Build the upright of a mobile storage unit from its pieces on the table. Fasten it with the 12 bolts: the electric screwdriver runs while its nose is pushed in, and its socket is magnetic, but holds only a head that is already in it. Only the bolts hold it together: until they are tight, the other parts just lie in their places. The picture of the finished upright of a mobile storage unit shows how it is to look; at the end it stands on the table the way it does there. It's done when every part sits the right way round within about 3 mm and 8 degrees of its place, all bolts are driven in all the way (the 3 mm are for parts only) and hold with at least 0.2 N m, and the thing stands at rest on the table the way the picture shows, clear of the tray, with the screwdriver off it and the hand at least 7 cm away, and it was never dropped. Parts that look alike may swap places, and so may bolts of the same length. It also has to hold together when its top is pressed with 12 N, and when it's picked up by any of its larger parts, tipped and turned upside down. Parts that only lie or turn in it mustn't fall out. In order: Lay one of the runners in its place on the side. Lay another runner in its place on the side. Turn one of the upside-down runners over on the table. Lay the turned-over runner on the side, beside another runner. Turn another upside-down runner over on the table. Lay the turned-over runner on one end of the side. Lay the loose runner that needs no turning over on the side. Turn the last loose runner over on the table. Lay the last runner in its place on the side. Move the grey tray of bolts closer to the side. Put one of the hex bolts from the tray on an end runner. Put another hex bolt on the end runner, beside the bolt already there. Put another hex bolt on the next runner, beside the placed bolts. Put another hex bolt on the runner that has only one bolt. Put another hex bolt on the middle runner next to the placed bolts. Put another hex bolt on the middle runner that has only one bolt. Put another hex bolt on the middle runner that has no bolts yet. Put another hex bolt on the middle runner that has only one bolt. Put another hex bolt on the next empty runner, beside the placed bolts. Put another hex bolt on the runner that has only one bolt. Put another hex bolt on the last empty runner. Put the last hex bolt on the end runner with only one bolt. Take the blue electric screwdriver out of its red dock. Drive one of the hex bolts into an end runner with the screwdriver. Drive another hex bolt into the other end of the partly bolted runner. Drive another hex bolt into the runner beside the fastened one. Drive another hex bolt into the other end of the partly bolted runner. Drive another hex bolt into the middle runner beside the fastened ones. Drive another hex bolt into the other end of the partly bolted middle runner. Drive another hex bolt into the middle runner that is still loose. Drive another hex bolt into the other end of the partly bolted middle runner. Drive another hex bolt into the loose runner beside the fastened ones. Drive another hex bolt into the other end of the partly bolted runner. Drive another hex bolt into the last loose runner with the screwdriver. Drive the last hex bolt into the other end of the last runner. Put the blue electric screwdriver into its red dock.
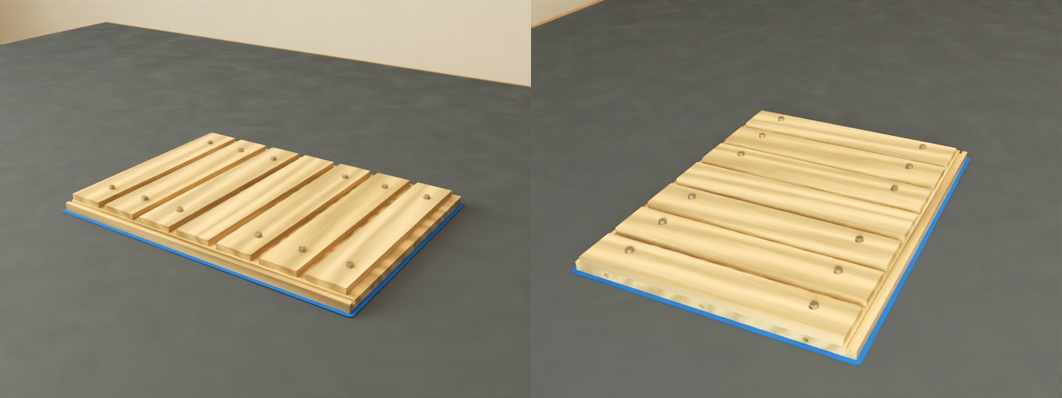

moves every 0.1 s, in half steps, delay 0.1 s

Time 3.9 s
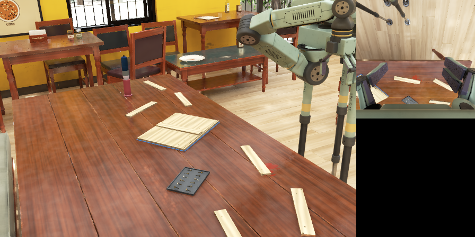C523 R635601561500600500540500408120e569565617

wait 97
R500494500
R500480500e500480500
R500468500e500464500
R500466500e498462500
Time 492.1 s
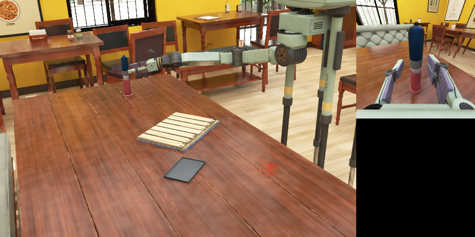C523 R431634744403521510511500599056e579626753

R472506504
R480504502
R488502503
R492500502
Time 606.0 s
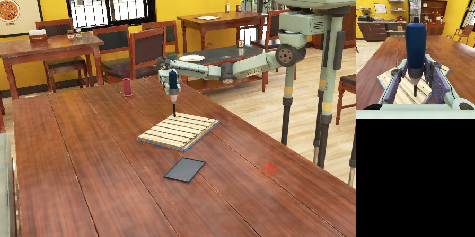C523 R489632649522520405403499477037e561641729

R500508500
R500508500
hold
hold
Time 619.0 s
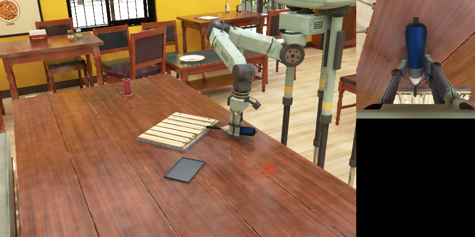C523 R554662598491599505448500414037e543576680

R494500499
R494500499
R497500505
hold
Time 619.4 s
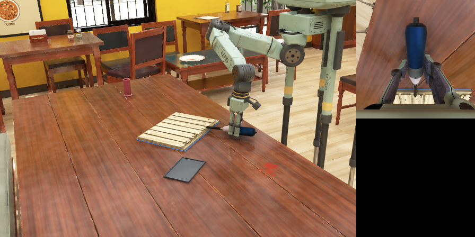C523 R554662598491599505448500414037e543576680

R495500503
R492500502
R493500504
R491500506
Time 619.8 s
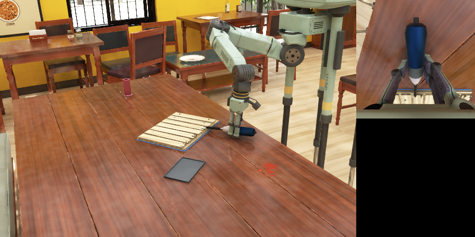C523 R553662598491599505448500414037e543576680

R491500506
R491500504
R491500504
hold
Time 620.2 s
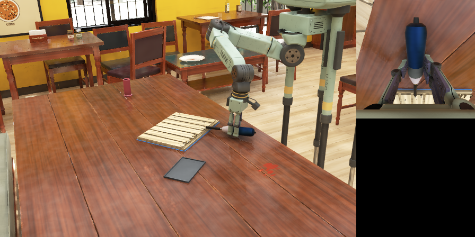C523 R553663598491599505449500414037e543576680

hold
hold
hold
hold
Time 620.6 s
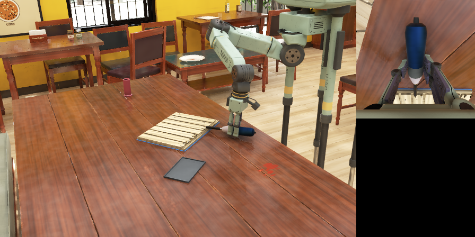C523 R553663598491599505448500414037e543576680

hold
hold
hold
R497498503
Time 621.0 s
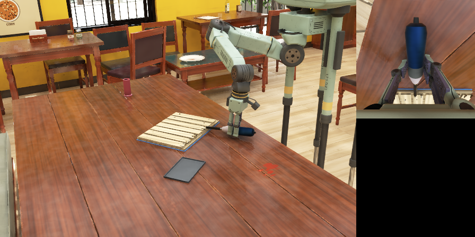C523 R553662598490599505449500414037e543576680

R498496502
R500486500497502497500
R502472498494502493500
R497450497490504484500
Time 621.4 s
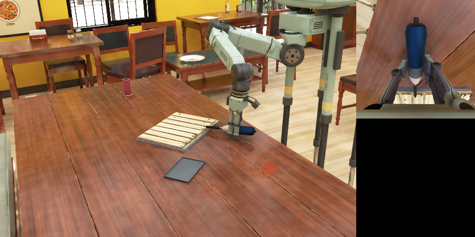C523 R553660598493600503447499415037e543576682

R493434497484506473500
R480426501477508464500
R466426504472510459500
R455432510467512456500
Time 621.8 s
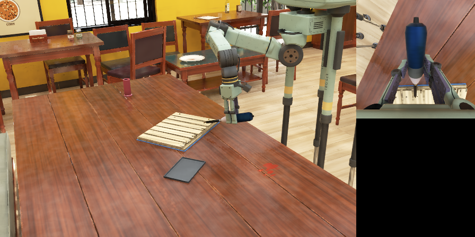C523 R549645598518597487443500418037e543581696

R450440515466514457500
R446446523466514457500
R446450525466512457500
R445456529464512457500
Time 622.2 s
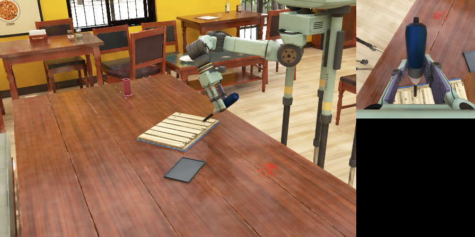C523 R538633602545580460435499424037e544597710

R442462534462514459500
R448476532465512465500
R455488529471508470500
R471500519479506480500
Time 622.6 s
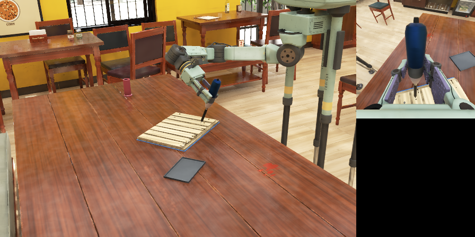C523 R526627609559551438428499430037e546614716

R486504511490502490500
R495502505
hold
R502500500500500500500
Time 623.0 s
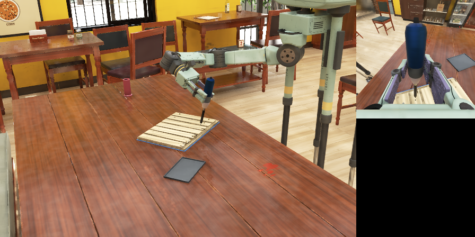C523 R524628611561546435428499431037e547617716

hold
R500498500
hold
hold
hold
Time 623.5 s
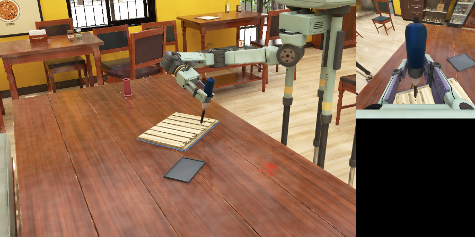C523 R524628611561546435427499431037e547617716

hold
hold
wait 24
R497500503
R495502505498500498500
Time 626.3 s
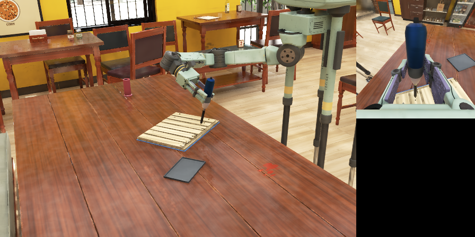C523 R524628611561546435427499431037e547617716

R494504508
R494506508
R495504507
R497504505
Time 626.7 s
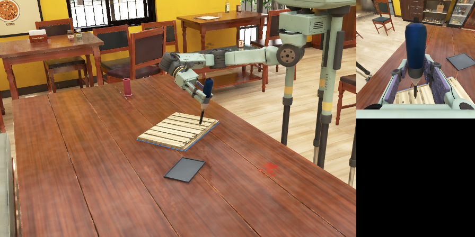C523 R523630612561544435427499431037e547619716

R498502502
R500502500
R500502500
R498502500
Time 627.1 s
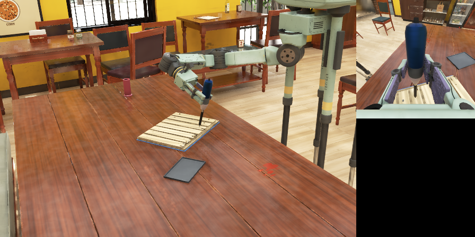C523 R522630612561545435427499431037e547619716

R498500498
hold
R502500502
R505500503
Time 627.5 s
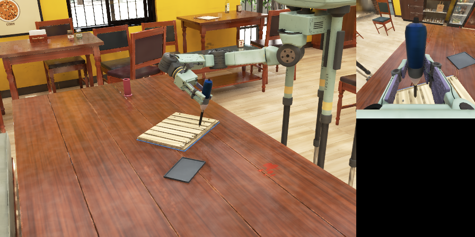C523 R522630612561545435427499431037e547619716

R500500500
R497498497
R500498498
R504498499
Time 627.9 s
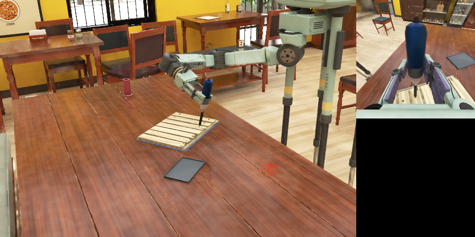C523 R522630612561545435427500431037e547619716

R504498499
hold
R500498500500500498500
R497498503495500495500
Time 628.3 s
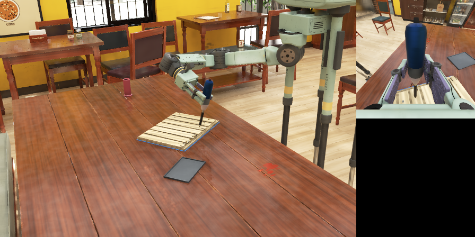C523 R523630612561545435427499431037e547619716

R490498510490500490500
R486498518487500489500
R484498518487500487500
R484498518487500487500
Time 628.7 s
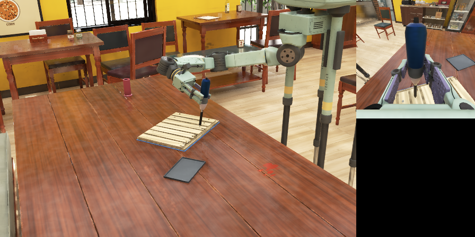C523 R520630615564535432427499431037e548624716

R482500519487500487500
R484500518487500487500
R487502513490500490500
R492500510492500494500
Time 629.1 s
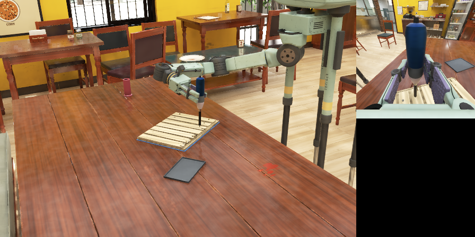C523 R516631619567522429427499431037e548629715

hold
hold
R500498500
hold
hold
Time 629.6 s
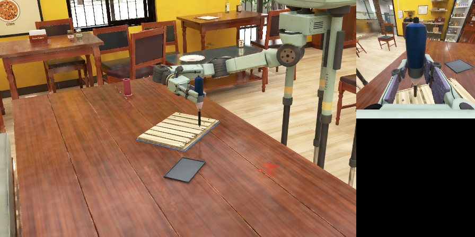C523 R516631619567520429427499431037e549629714

R500500500
hold
R500502500
R500504500
R500504500
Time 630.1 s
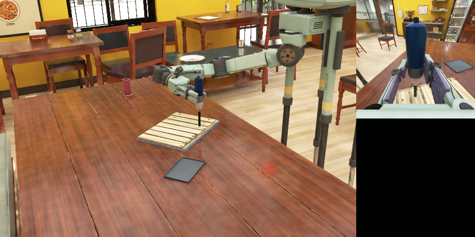C523 R516631619567520429427499431037e549630714

R500508500
hold
hold
R500506500
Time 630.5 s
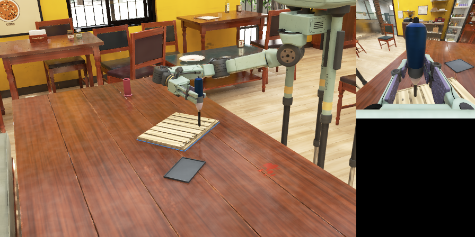C523 R516632619567520429427499431037e549630714

hold
hold
hold
hold
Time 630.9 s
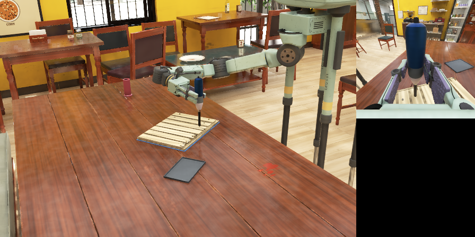C523 R516632619567520428427499431037e549630714

R500506498
hold
hold
R502506500
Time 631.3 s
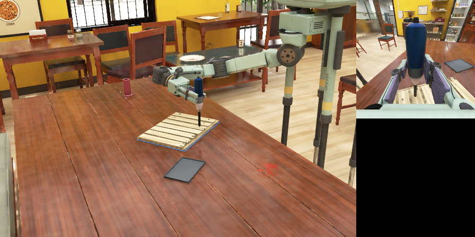C523 R516632619567520429427499431037e549630714

hold
hold
R500506500
hold
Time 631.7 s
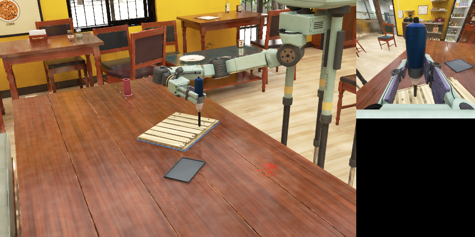C523 R516632619567520429427499431037e549630714

hold
R500506500
hold
R500508500
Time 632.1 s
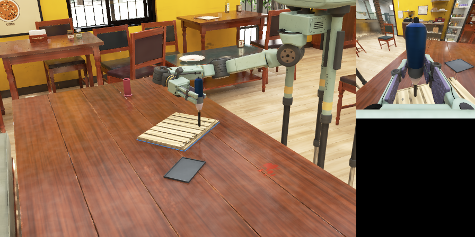C523 R516632620567520428427499431037e549630714

hold
hold
hold
R502506498
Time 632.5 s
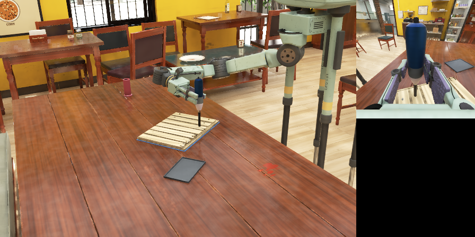C523 R516632620567519428427499431037e549631714

hold
hold
R500508500
hold
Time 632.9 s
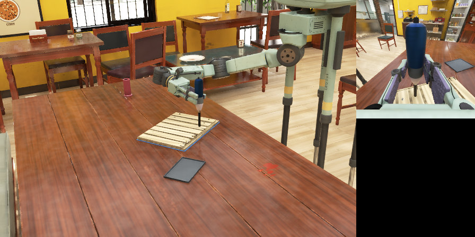C523 R516633619567520429427499431037e549631714

hold
hold
hold
hold
